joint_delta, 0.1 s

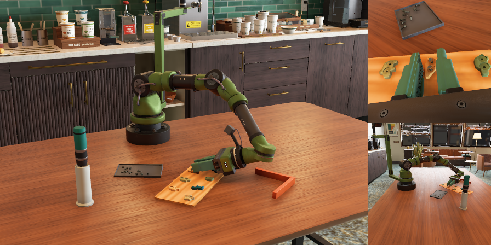R joints 14 78 -34 57 -63 142 -96, 279 -278 31, -95 0 -32, 0 100 0, 22. Camera 664 -1599 605, -29 91 -30, 95 31 0

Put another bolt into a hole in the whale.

R498495498504497502496500
